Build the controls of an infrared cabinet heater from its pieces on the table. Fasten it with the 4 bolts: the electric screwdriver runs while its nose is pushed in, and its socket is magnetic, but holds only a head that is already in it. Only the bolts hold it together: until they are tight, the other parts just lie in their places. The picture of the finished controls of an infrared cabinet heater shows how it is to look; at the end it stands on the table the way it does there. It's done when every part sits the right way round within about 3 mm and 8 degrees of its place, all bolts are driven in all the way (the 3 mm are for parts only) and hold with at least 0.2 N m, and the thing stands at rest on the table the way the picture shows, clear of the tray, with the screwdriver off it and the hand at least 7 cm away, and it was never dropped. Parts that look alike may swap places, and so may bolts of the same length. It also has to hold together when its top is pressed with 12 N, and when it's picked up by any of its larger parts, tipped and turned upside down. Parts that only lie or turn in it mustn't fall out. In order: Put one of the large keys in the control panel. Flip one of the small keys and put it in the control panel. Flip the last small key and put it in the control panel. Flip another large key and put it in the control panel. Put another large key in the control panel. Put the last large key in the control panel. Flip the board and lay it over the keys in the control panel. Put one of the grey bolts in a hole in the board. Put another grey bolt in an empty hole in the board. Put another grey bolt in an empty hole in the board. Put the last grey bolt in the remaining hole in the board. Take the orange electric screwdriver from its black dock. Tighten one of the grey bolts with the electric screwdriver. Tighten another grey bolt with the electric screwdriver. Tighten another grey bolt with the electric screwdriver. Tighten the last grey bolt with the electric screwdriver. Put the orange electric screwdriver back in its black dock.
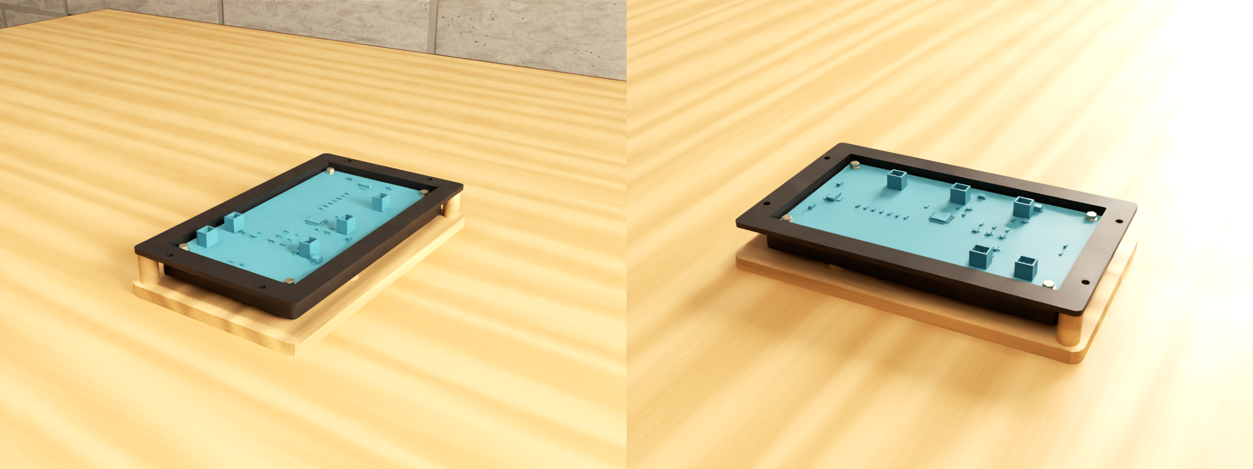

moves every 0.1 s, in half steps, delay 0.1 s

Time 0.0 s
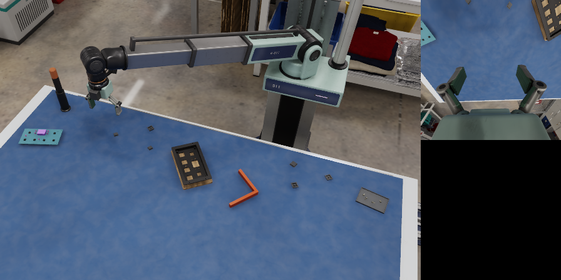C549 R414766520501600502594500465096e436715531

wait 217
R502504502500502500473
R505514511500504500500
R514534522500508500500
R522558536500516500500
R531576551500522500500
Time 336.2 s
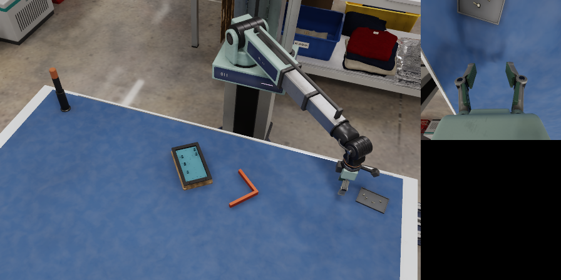C549 R642830478501600500472501404060e630772500

R598504484498508498500
R578504488498508498500
R563502490
R545502494500504500500
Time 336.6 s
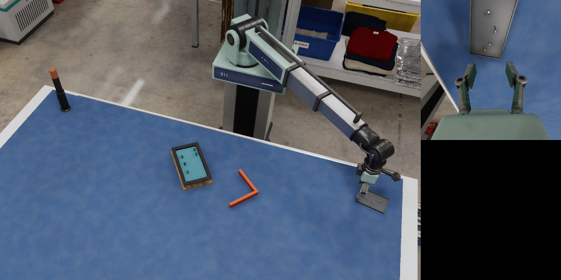C549 R659831475501600500467500406060e646773497

hold
hold
hold
hold
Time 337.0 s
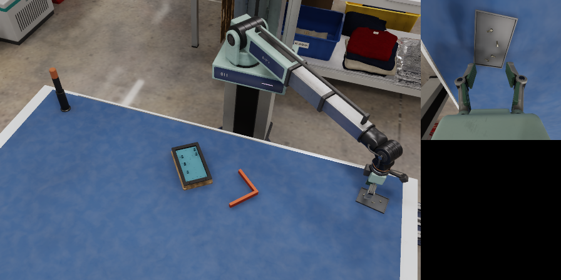C549 R665831474501600500465500406060e651773496

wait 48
R500492500
R500480500
R500472498500488500500
R502470496500470498500
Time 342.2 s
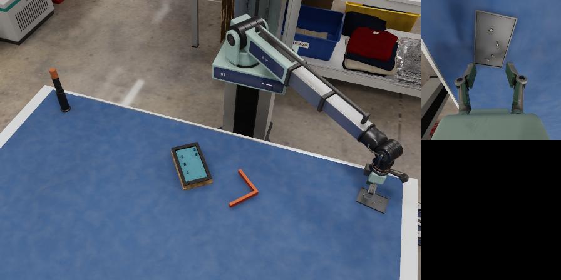C549 R665830474501600500465500406060e651772496

R505476494500452498500
R507484495500440498500
R507494495500432498500
R507500495500430498468
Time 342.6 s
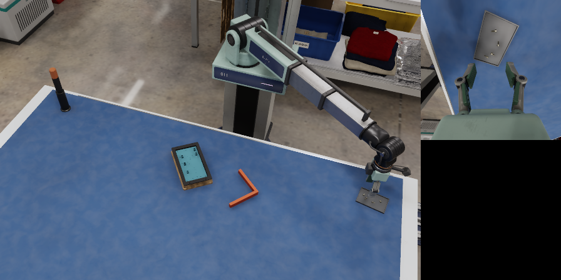C549 R665826473502600500487500401060e651768495

R507502495500428498500
R507504495500428498500
R507504495500428498500
R505506494500428498500
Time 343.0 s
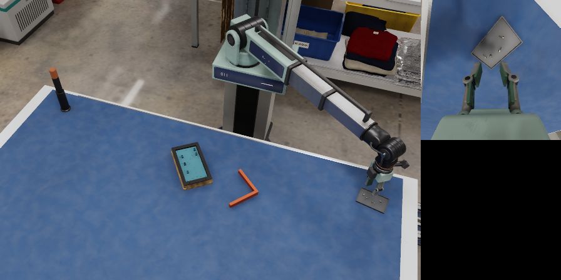C549 R667826473503600502528501404025e652768493

R505506494502428498500
R507506495502428498500
R509506495502428498500
R509504495502430498500
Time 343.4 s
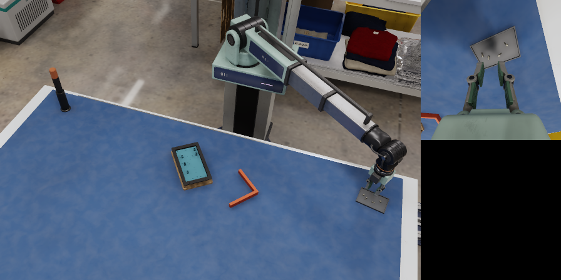C549 R668827472504600504565501424028e652769491

R509504495502430498500
R509504495502428498500
R507504495502428500500
R507504495502428500500
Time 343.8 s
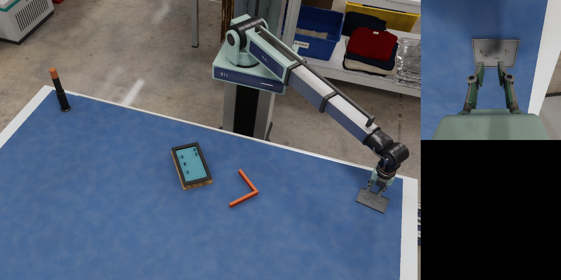C549 R669828471503600507590500457028e654770489

R507504495502428500500
R507504495504428500500
R507504495504428500500
R507504495502428502500
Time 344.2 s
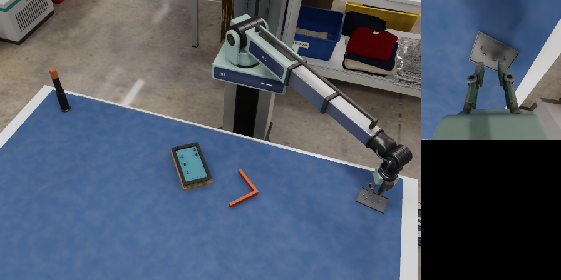C549 R670828471500600509600500498028e656770487

R507506495502428502500
R507506495502430502500
R507506495502430502500
R507506495502428502500
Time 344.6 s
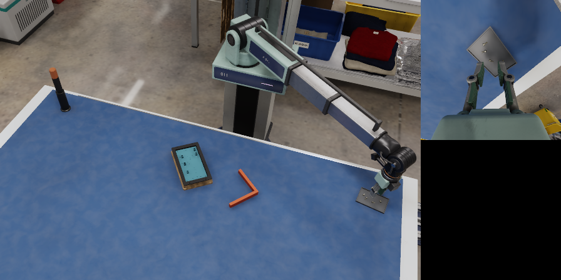C549 R671829470495599509592501538028e659771485

R508504497502428502500
R508504497502428502500
R508504497502428502500
R508506497502428502500
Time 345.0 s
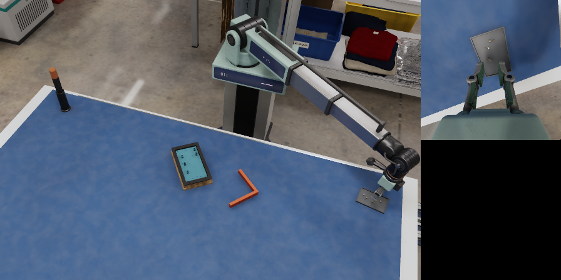C549 R672830469491599508573501569028e662772485

R508506497502428504500
R508506497502428504500
R508504497500428504500
R508506497500430504500
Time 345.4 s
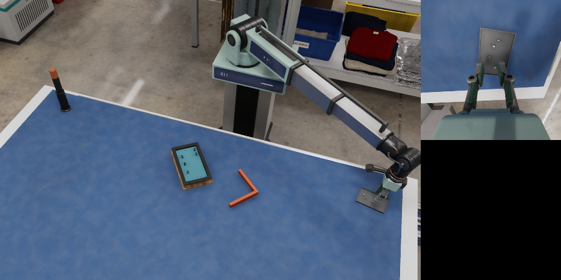C549 R673831469487599504533500594028e666773486

R508506497500430504500
R508506499500428504500
R506504499500428502500
R506504499500428502500
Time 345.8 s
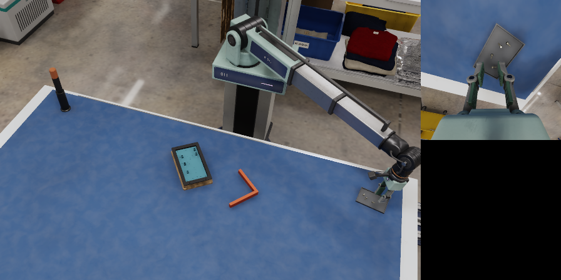C549 R674832468484599498492501600028e668774488

R506504499500428502500
R506506497498428504500
R504506496498428504500
R504504498498430504500
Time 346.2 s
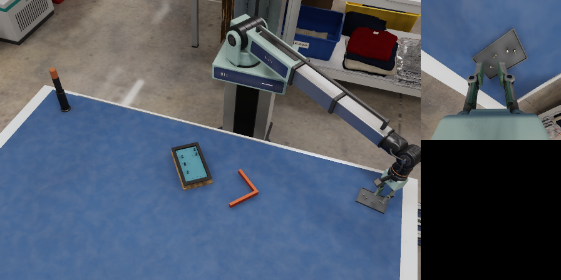C549 R675833468486599492452500588028e669775491

R506504499498430502500
R508504499498428502500
R508506499496428502500
R506506497496430502500
